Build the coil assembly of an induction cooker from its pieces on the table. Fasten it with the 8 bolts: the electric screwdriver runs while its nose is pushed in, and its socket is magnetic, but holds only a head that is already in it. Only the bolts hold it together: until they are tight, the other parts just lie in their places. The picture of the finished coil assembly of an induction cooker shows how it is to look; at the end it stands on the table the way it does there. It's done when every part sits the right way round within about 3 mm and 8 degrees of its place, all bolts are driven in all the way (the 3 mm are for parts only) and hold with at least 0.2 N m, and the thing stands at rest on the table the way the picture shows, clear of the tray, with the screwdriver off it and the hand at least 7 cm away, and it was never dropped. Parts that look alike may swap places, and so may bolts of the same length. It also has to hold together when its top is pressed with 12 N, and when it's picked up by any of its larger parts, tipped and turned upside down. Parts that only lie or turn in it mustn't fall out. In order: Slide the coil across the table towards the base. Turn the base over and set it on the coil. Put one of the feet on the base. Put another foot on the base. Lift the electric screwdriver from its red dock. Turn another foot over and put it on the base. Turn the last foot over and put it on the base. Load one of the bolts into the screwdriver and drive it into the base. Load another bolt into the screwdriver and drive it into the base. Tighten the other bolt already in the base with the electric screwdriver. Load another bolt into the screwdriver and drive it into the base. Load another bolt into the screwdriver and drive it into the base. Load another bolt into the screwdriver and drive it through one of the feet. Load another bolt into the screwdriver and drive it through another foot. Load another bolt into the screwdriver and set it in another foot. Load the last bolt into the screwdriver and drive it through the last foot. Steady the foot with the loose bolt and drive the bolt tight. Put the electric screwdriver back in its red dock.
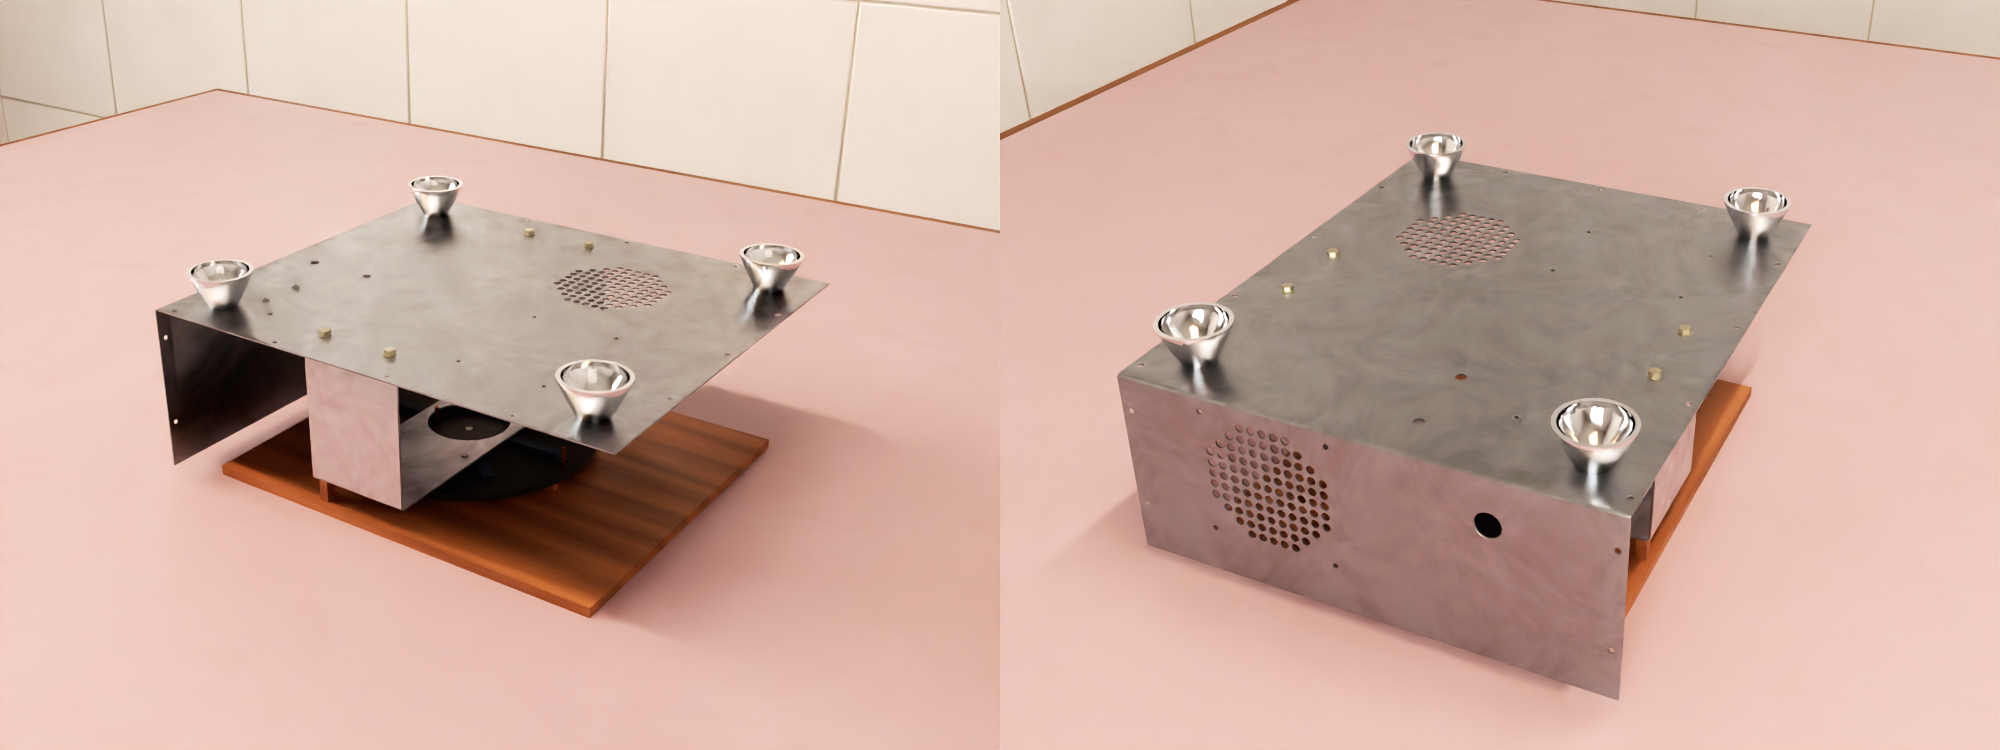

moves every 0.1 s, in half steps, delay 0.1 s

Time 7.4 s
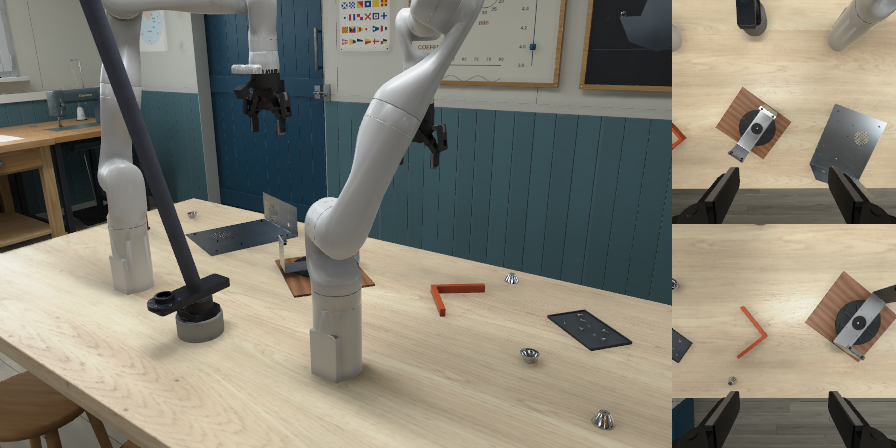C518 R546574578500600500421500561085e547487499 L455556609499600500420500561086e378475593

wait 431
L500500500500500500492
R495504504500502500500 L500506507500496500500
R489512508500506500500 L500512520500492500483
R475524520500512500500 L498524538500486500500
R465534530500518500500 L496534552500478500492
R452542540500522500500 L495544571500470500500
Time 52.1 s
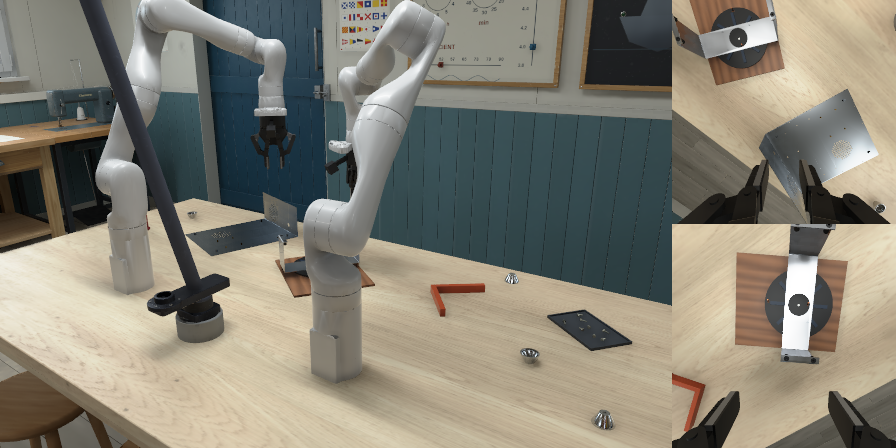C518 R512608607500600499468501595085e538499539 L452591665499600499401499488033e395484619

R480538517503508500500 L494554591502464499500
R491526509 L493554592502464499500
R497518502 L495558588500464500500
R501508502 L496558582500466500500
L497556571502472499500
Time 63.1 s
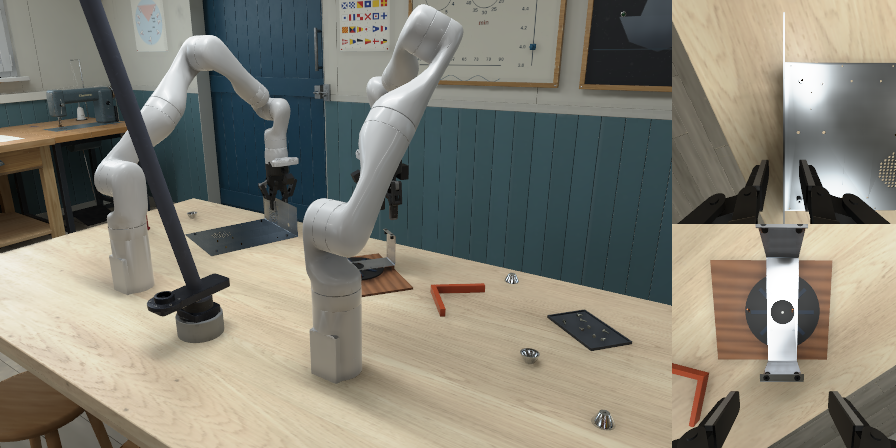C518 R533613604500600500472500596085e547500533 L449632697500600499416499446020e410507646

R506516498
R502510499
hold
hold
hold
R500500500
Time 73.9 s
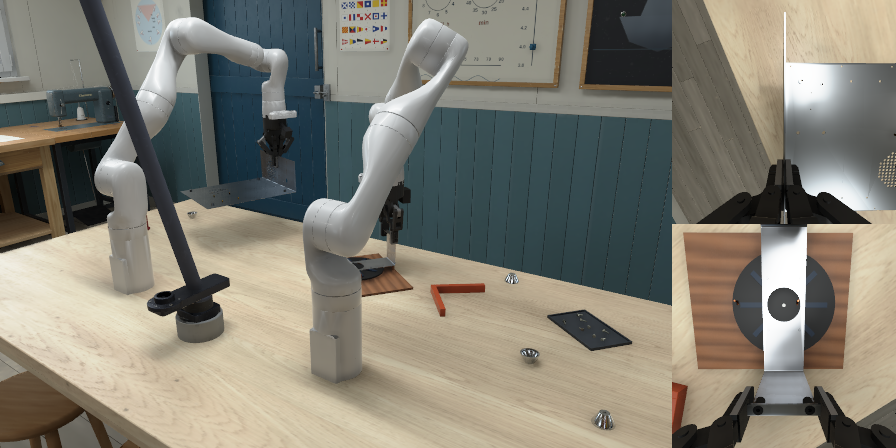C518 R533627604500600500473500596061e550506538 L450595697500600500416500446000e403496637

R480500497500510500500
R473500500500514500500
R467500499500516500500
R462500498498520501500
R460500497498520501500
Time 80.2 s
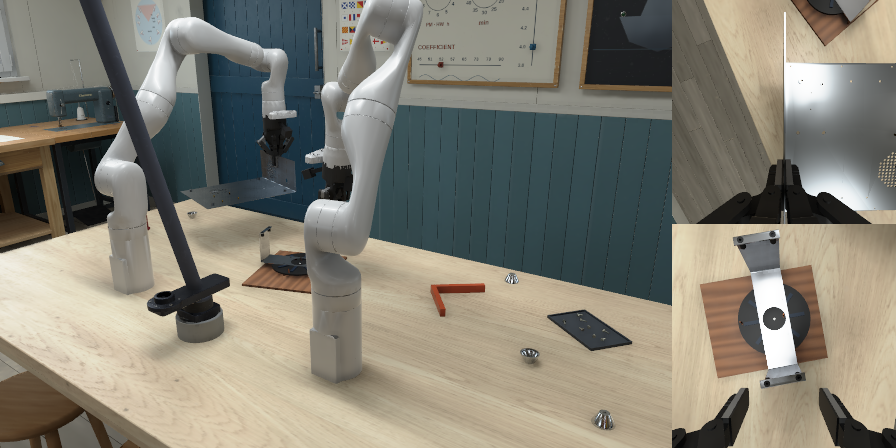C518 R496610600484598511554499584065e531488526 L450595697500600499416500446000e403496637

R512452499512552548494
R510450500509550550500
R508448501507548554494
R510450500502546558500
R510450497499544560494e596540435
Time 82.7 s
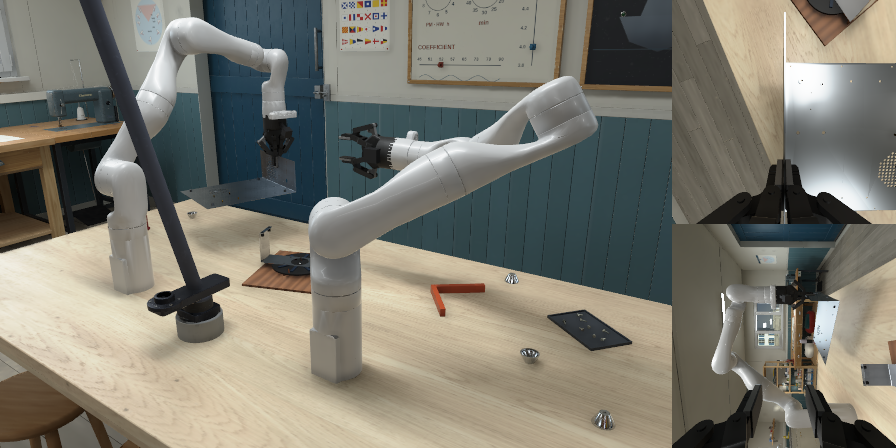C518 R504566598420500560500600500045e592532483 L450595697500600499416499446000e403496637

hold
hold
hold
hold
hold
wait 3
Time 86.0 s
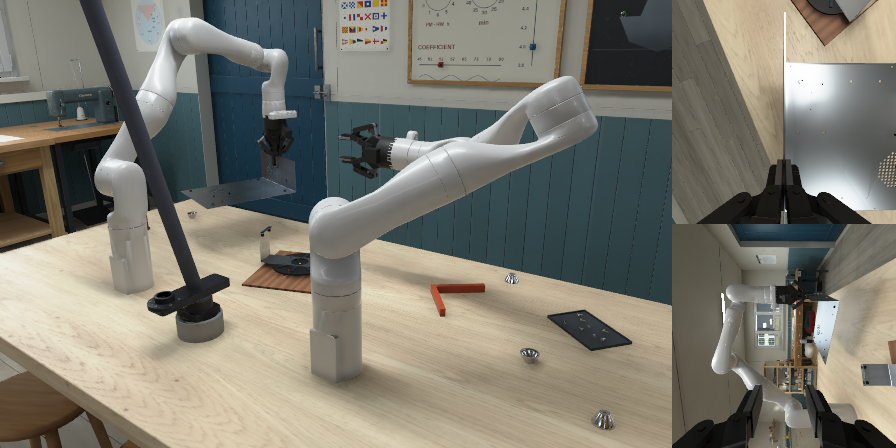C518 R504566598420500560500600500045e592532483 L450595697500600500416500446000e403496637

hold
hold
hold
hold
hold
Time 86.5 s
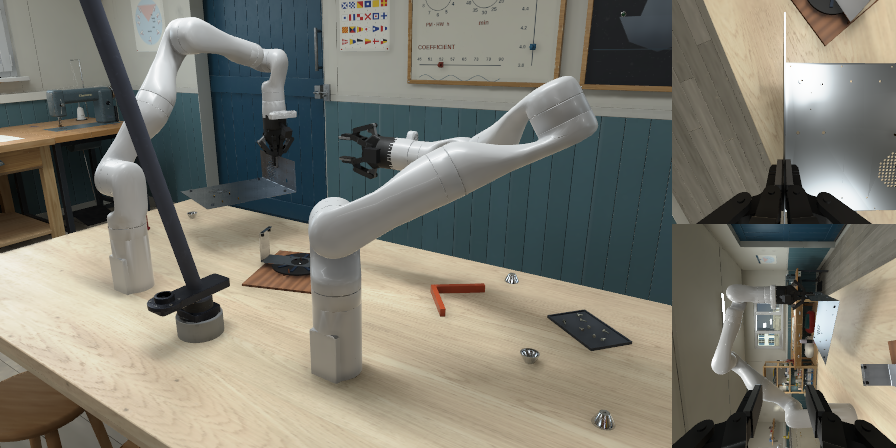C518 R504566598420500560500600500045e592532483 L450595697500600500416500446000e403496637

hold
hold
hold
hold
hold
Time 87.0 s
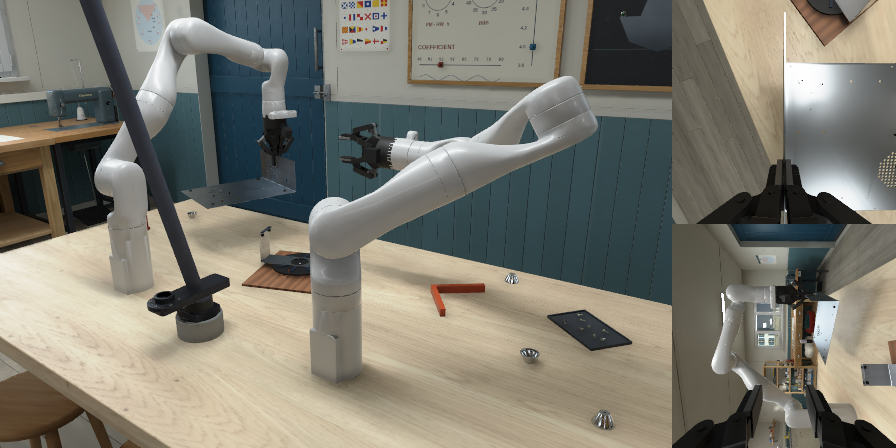C518 R504566598420500560500600500045e592532483 L450595697500600499416499446000e403496637

hold
hold
hold
hold
hold
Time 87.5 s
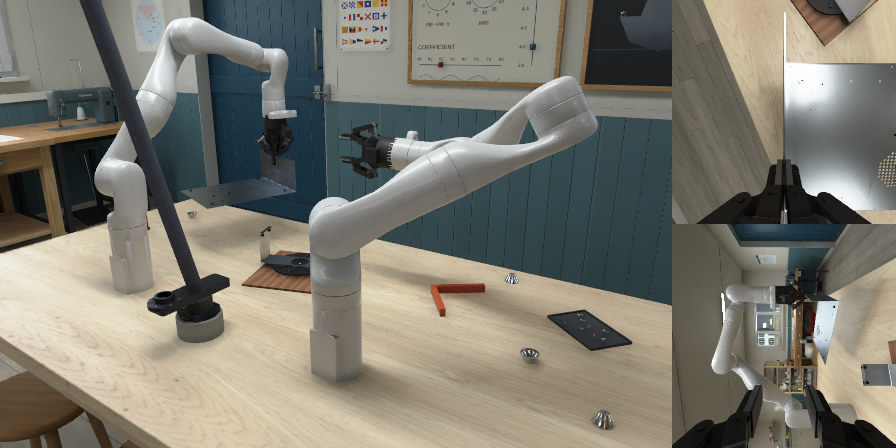C518 R504566598420500560500600500045e592532483 L450595697500600499416499446000e403496637

hold
hold
hold
hold
hold
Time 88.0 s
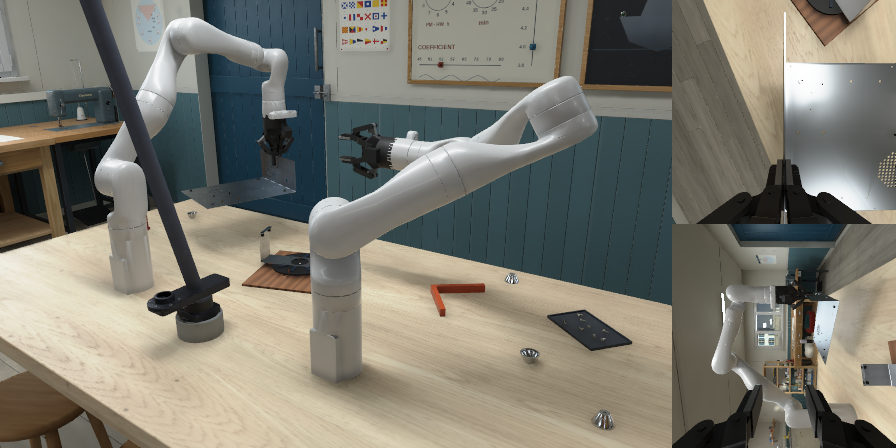C518 R504566598420500560500600500045e592532483 L450595697500600500416500446000e403496637

hold
hold
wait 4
L498494497498496504500
L495492494498490504500
L491486487498480504500
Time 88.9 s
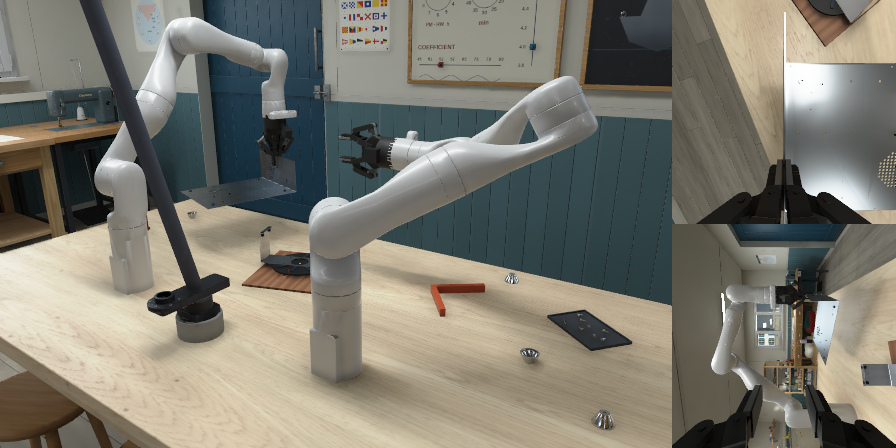C518 R504566598420500560500600500045e592532483 L449594696500600500419500441000e403496636

L488482484496472505500e500486476
L485478479496464505500
L485478476496462505500
L486476473498460504500
L487476472498458504500
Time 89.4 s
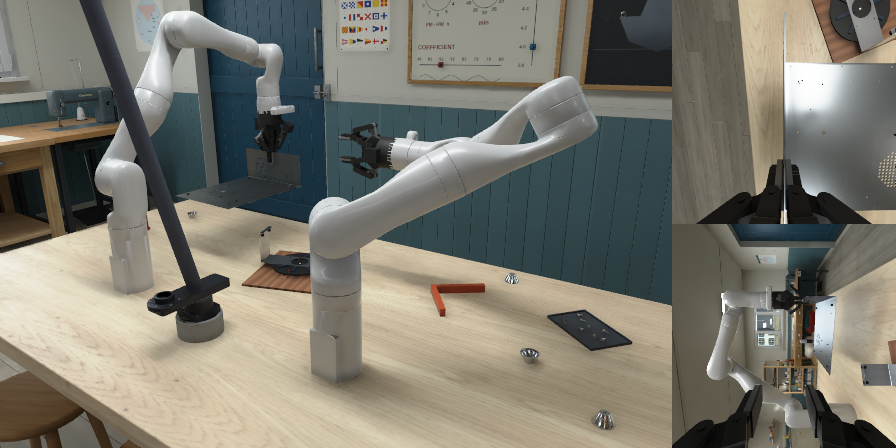C518 R504566598420500560500600500045e592532483 L446590691500600500442500419000e401491629

L486476473496458505500
L487476472496460505500
L490476470496460505500
L489478468495458504500
L492476469497458502500
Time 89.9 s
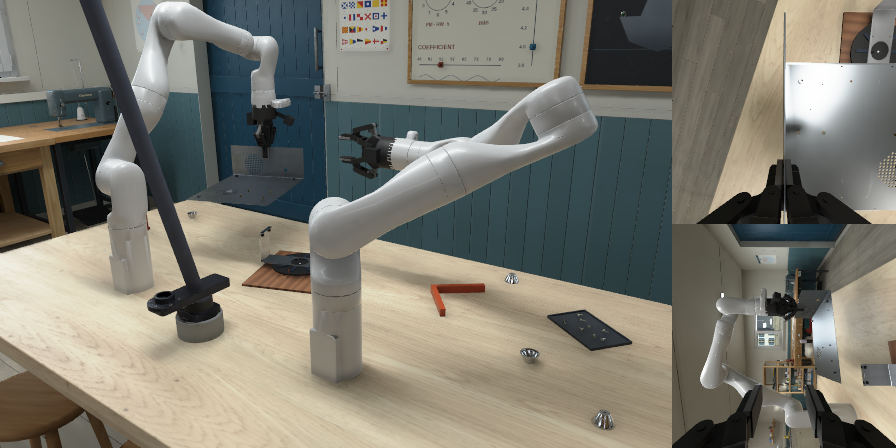C518 R504566598420500560500600500045e592532483 L443585684499600500480500402000e400486621

L492476469497458502500
L496478468496458501500
L492478469494458502500
L494476467494458502500
L495474466494458502500
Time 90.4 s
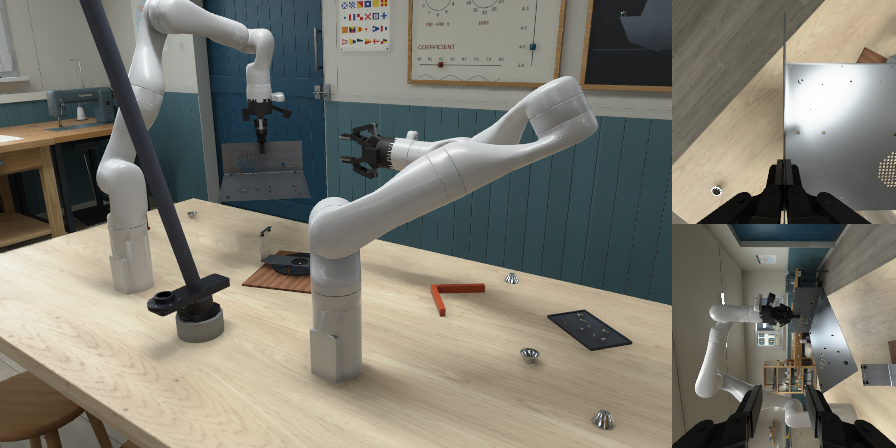C518 R504566598420500560500600500045e592532483 L441579675499600500522500402000e398483612

L495476466496458501500
L497474465494460499500
L497476462494460499500
L499476464494458499500
L503476463494458499500
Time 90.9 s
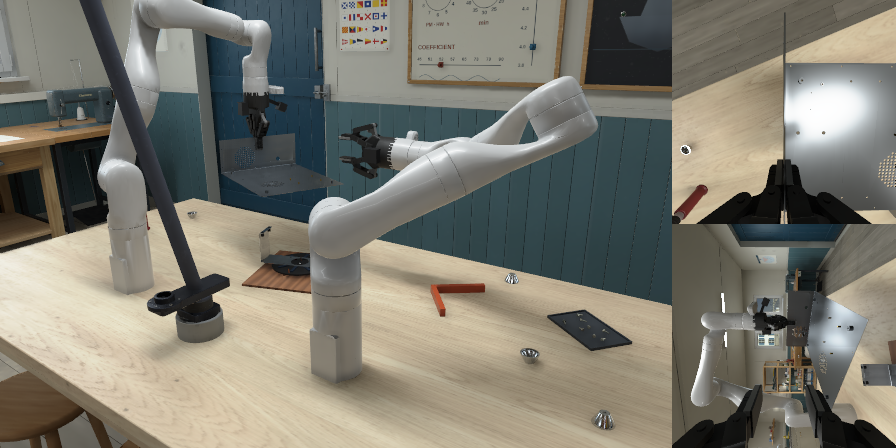C518 R504566598420500560500600500045e592532483 L440574666499600500559501419000e394479604

L503476466494460499500
L503476463496460498500
L502476462496460498500
L503478463495460496500
L505480462495462496500
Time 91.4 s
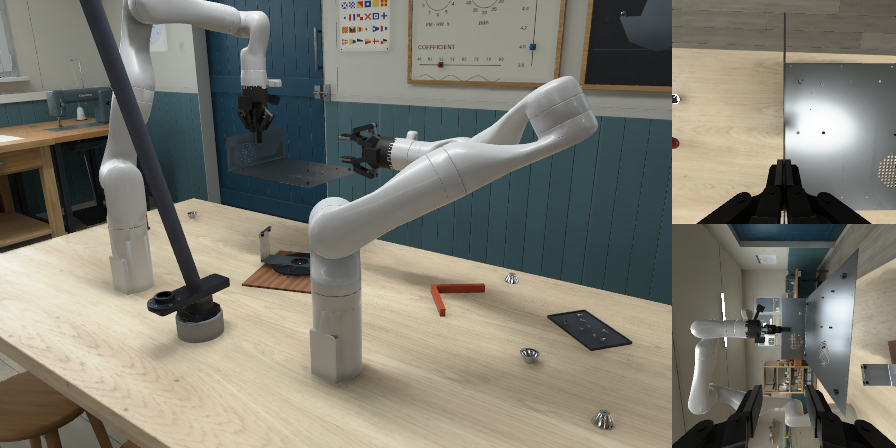C518 R504566598420500560500600500045e592532483 L441569657498600500586501449000e391477598

L505478462496462498500
L505476462496464495500
L509476461496464495500
L507476463496464495500
L511478460495464496500
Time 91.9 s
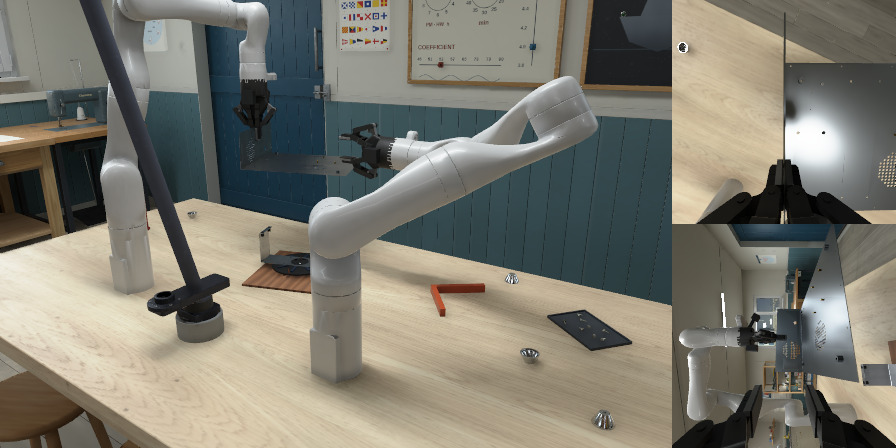C518 R504566598420500560500600500045e592532483 L442563645498600499599502488000e387476593

L512476462496464495500
L513478463498464497500
L511478465499466496500
L510480463499466496500
L509480461498466494500
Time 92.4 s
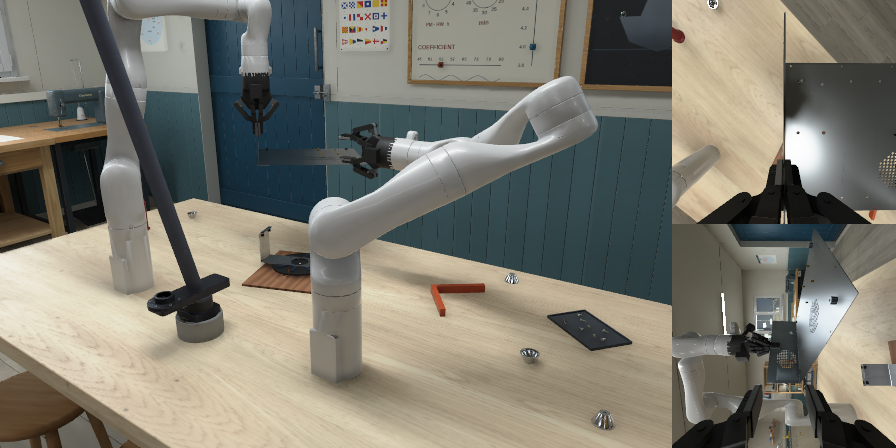C518 R504566598420500560500600500045e592532483 L445559637498600499598502520000e384475589

L512480462498466494500
L513478461499466496500
L515478459499466496500
L513480461499466496500
L516480464501466494500
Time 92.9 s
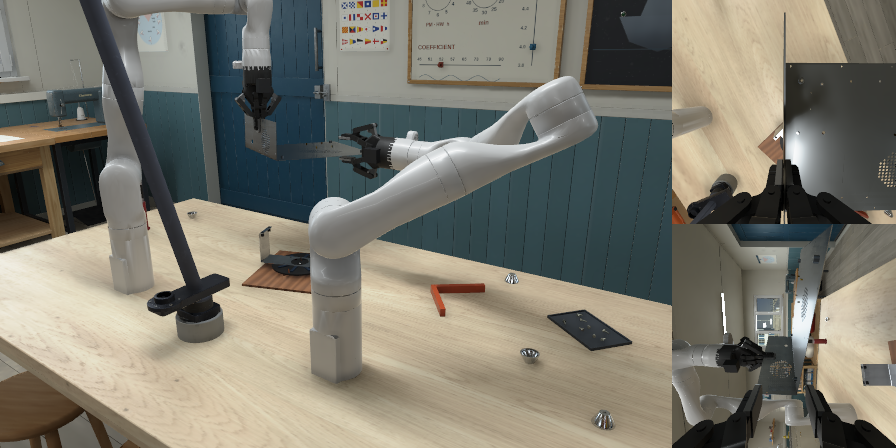C518 R504566598420500560500600500045e592532483 L448554625498600498583503555000e382475587

L515482462501468494500
L515482462501468494500
L515480462499468496500
L516480461500468497500
L515480459502468496500
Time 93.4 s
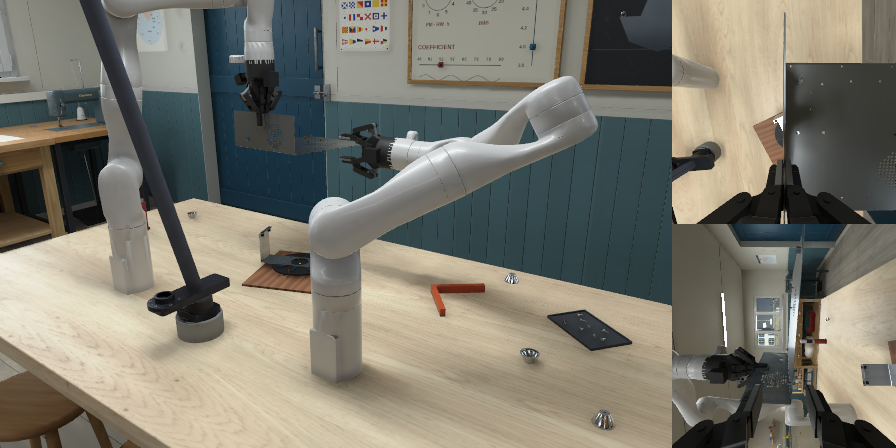C518 R504566598420500560500600500045e592532483 L452550616498600497564503577000e381474585

L515482462502470496500
L512482469502474496500
L510486476500480497500
L507490483503488498500
L505494494503494498500
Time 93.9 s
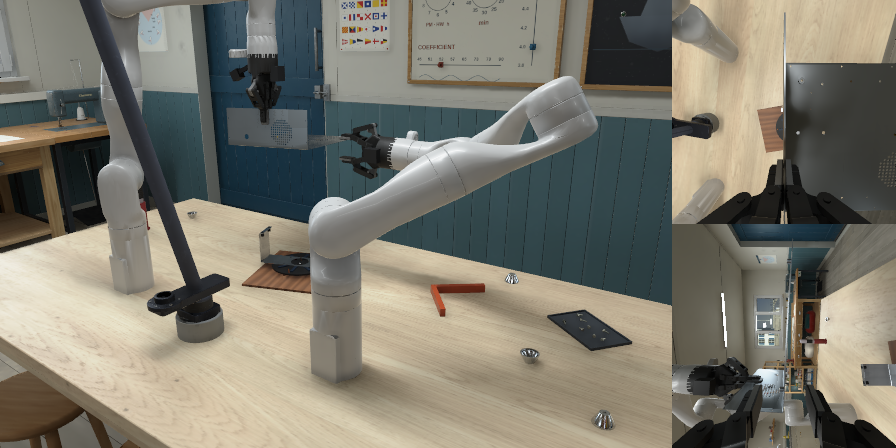C518 R504566598420500560500600500045e592532483 L455547608499600497544503590000e381474584

L503496498506498498500
hold
L500496500508500497500
hold
L500494500508500497500
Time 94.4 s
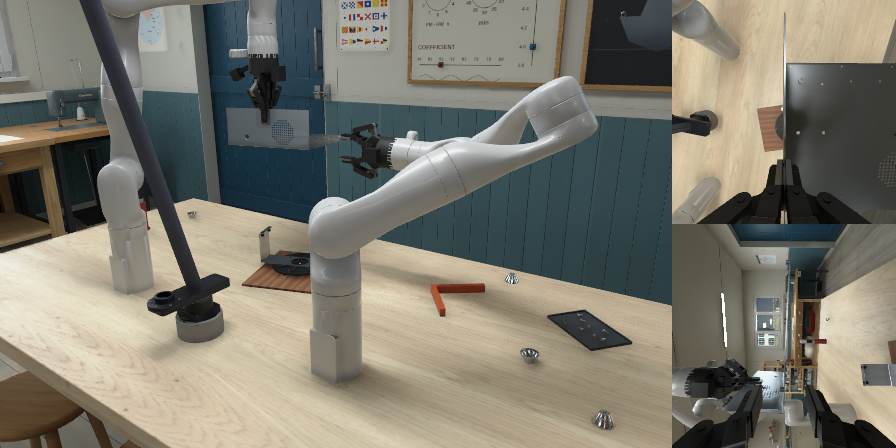C518 R504566598420500560500600500045e592532483 L455547608499600499543501590000e381474584

L500496500
L500496500506500498500
hold
hold
hold
hold
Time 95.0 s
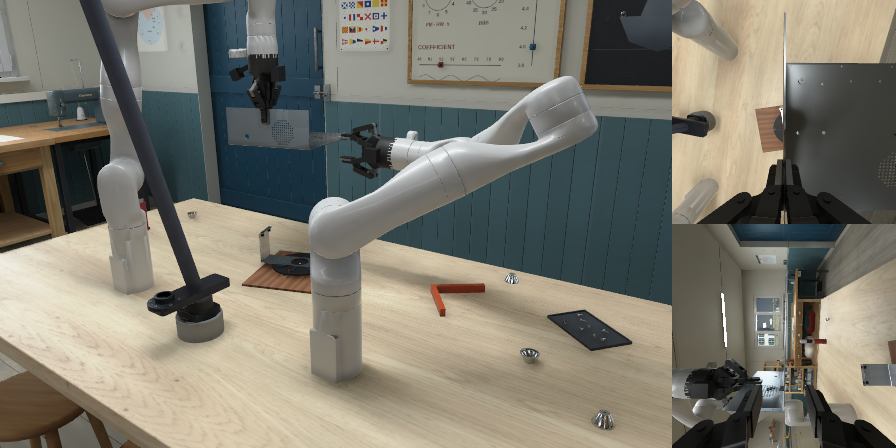C518 R504566598420500560500600500045e592532483 L455547608499600500543500590000e380474584

hold
hold
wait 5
L501496502506498498500
hold
hold
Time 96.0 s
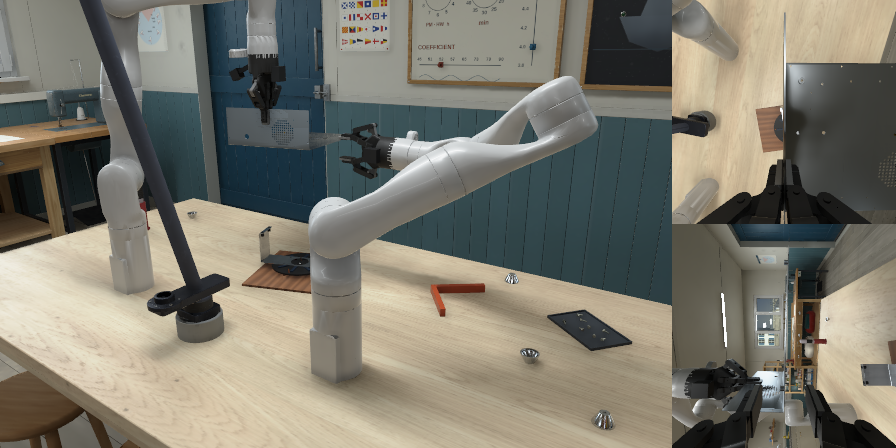C518 R504566598420500560500600500045e592532483 L455547608499600500542500591000e381474584

hold
hold
hold
hold
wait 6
R494500505
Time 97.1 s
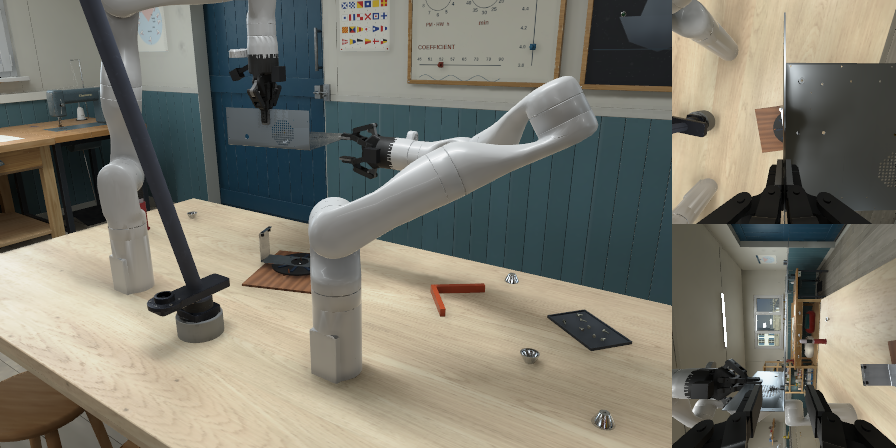C518 R504566598420500560500600500045e592532483 L455547608499600500543500590000e380474584

R483502510498500501500
R466502522
R456504532498502501500
R447502536
R447502539
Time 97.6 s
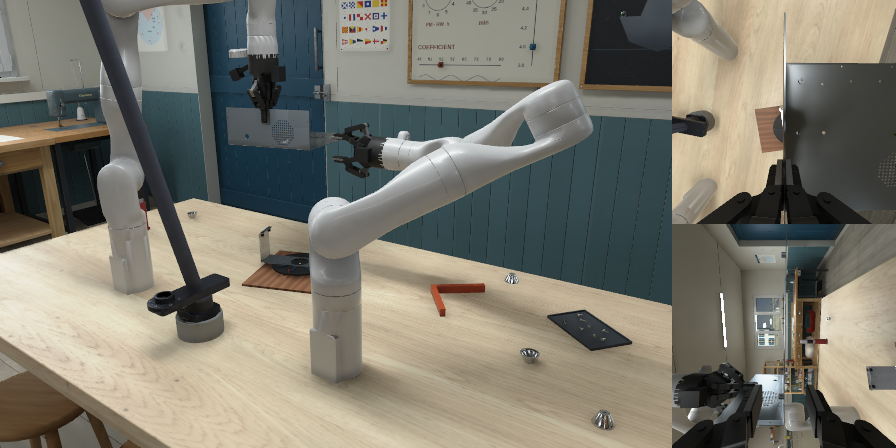C518 R496566604420500560499600499045e594536493 L455547608499600500543500591000e380474584

R447500539
R450502536
R456500532
R463500527
R474500519
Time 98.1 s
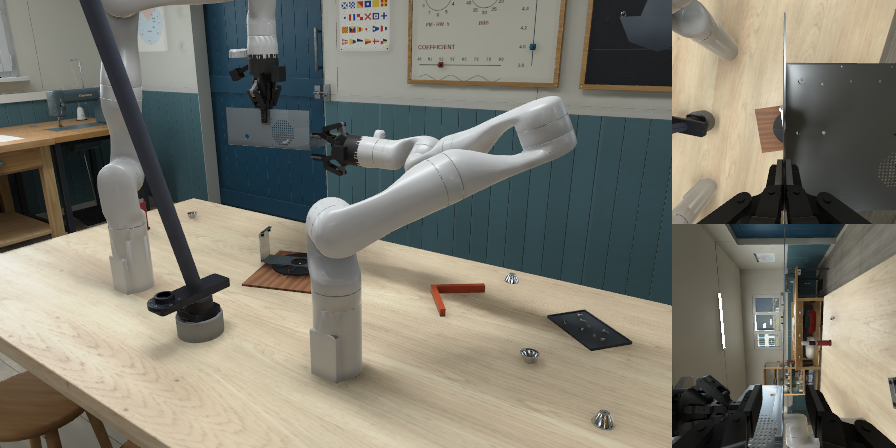C518 R483566613420500560499600499045e594544507 L455548608499600500543500590000e380474584

R485500511
hold
hold
hold
R500500500500500500460
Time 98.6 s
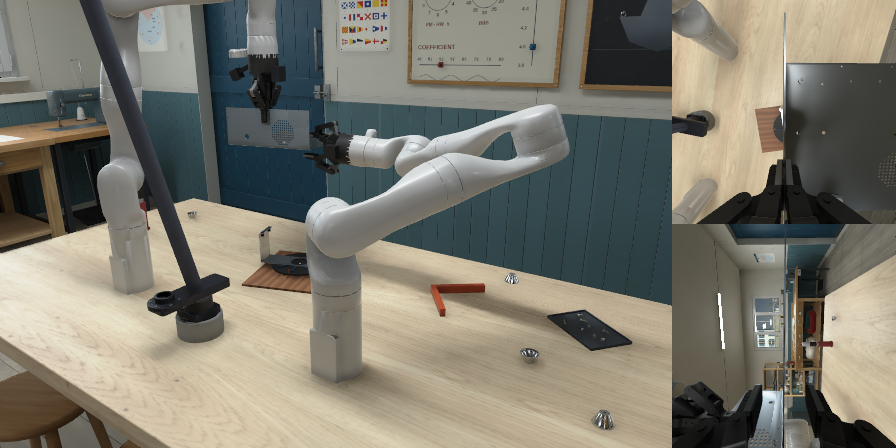C518 R480566615420500561499600499045e594546510 L455547608499600500543500590000e380474584

R500500500500500500460
R501500502500500500460
R500500500500500500471
hold
L498496501
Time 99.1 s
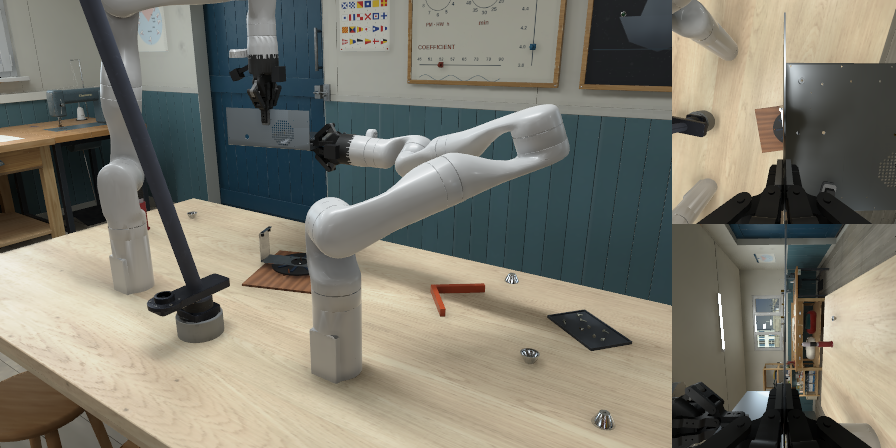C518 R480566615421500561499600499000e594546510 L455548607499600501543500590000e380474584

hold
hold
hold
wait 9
L501496502500500500526
hold
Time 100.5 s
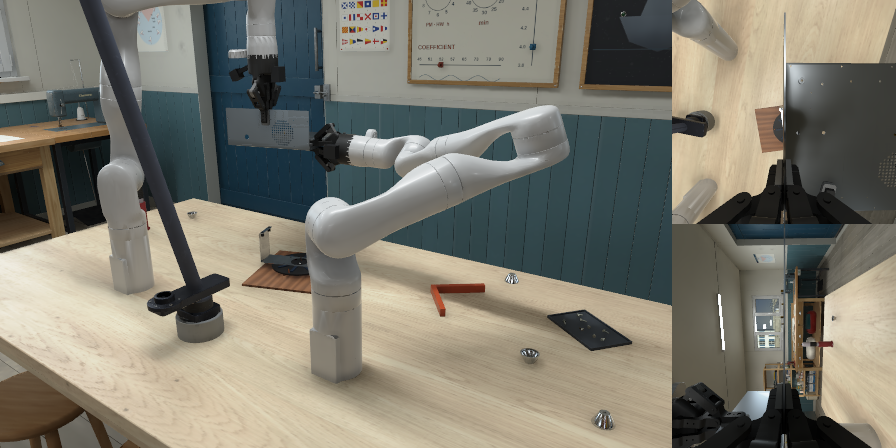C518 R480566615421500561498600498000e594546510 L455548608499600499543501590000e380474584

hold
hold
hold
R501494502
L499502498
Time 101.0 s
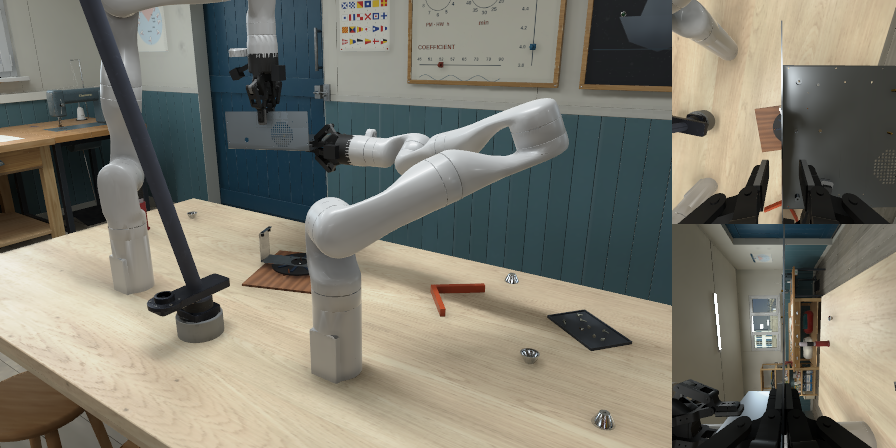C518 R480567615421502561501600497000e593543510 L455547608499600500543500590032e380474584

hold
L500500500
L500494500
L500486500
L500474500e507500493
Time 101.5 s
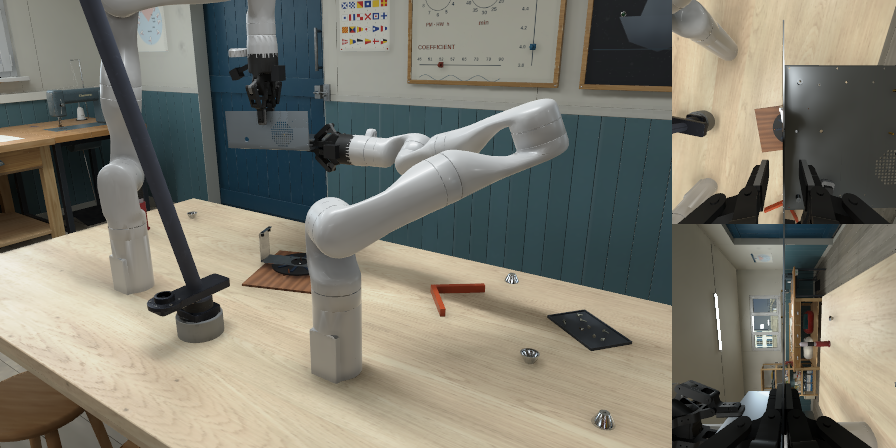C518 R480567615421502561500600497000e593543510 L455546608499600500543500590032e380474584

L503464500500500500520
L502460499
L507462500500500500540
R502498499503500500500 L518474501499500498540
R503500500499500498500 L530492500499500498530
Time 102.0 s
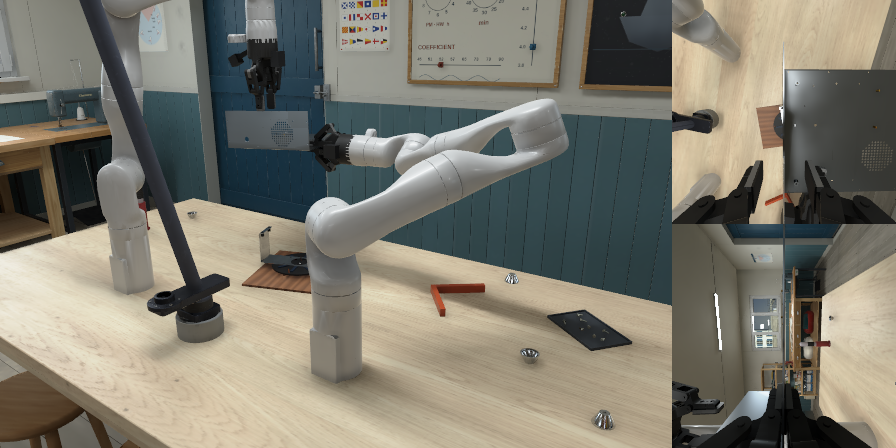C518 R480567615421502561500600497000e593542509 L456537608500600500543500590066e384475583

R503502500496500495500 L534508500499500498500
R504502502495500489500 L534516500498500497500
R504502499492498486500 L527518503
R507502500490498483500 L520514503
R510504497488500479500 L511508502499500498500
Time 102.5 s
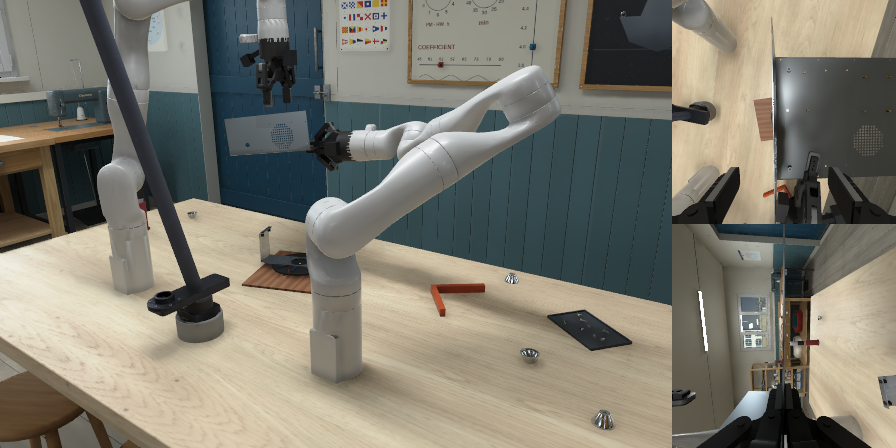C518 R481568615420516558511599489000e581519508 L464539608502600499543500590085e390476583

R516502495485500476500
R523502491484498475500
R527500486484498475500
R533496481484500475500
R538492477483500473500
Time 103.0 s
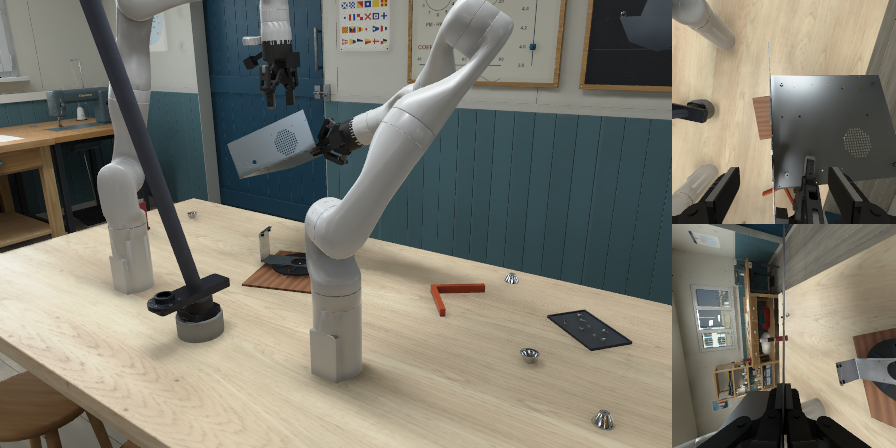C518 R487570611426545550535589472000e553491504 L465540608502600498543500590085e390476583

R546492474480500472500
R548490470478502474500
R553488467476506478500
R555484463475508479500
R558478460473512480500
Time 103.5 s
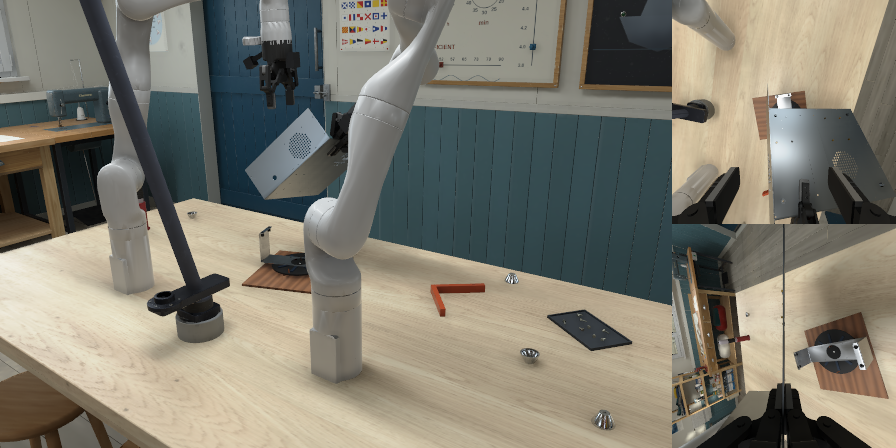C518 R499568602442573536555568451000e533481501 L465540608502600499543500590085e390476583

R559474459473518480500
R561474461473522483500
R559478462472526486500
R557482463473530487500
R553484464476534488500
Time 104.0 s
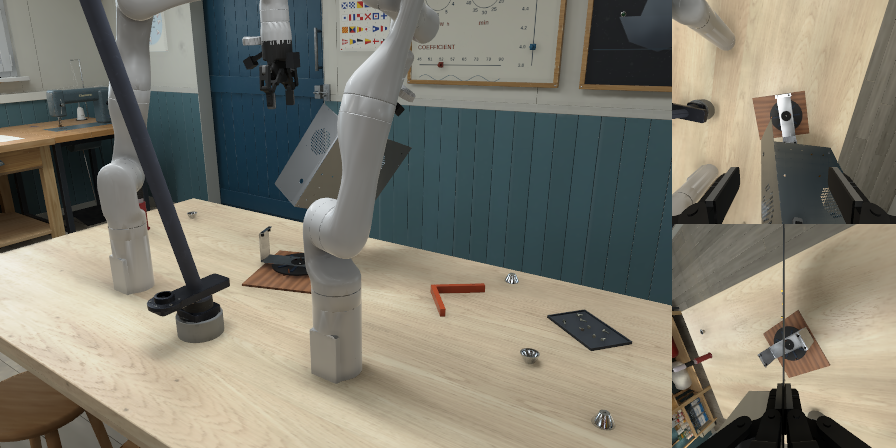C518 R516562590465592519550536421000e523478499 L465540608502600499543500590085e390476583

R546488469479538491500
R540490473478540494500
R531492478480542497500
R523492484483544497500
R516494488486544498500
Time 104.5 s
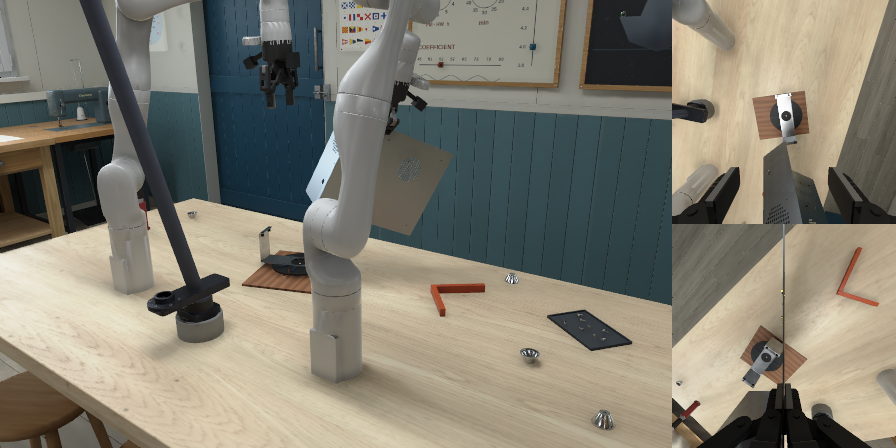C518 R525560583476596511521516403000e520477500 L465540608502600498543500590085e390476583

R511492492487544499500
R510492493490546503500
R505492494489544505500
R502492496490540503500
R500494497491534501500
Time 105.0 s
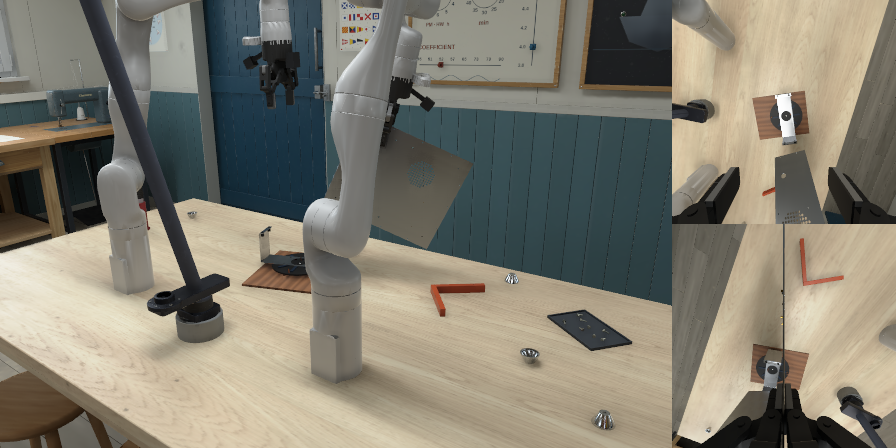C518 R527559580479597508474502403000e518477500 L465540608502600498543500590085e390476583

R500494497494526502500
R503496498497516502500
R500496500
hold
R500496500502500499500
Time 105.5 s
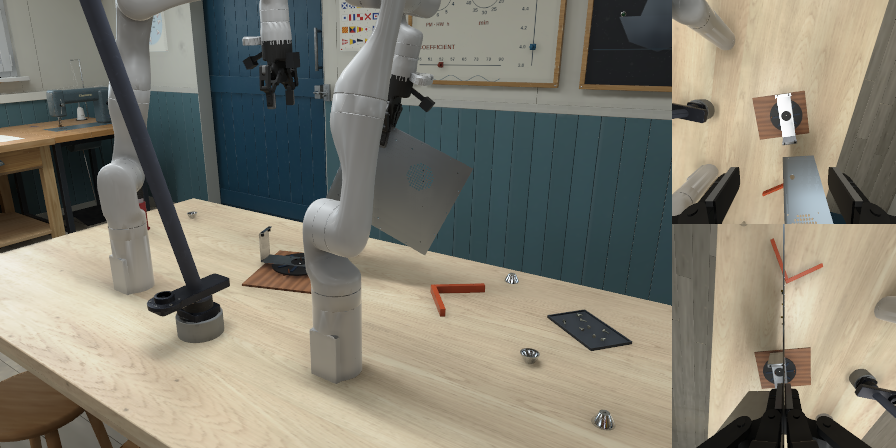C518 R527559580479597507462499408000e517477501 L465540608502600498543500590085e390476583

hold
hold
hold
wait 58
R500496500500504500500
R500496500498510501500
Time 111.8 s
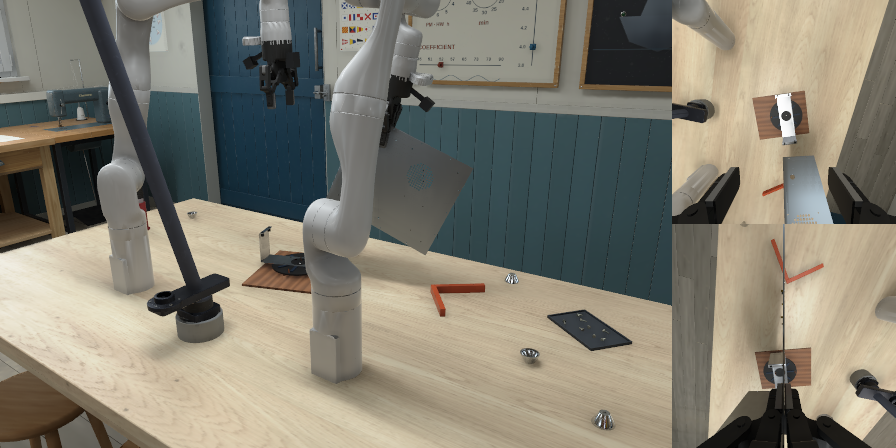C518 R527559580479598508460499409000e517477500 L465540608502600498543500590085e390476583

R499496498495518504500
R496496498492530503500
R494498499491540504500
R493498500490546507500
R491500501489548508500
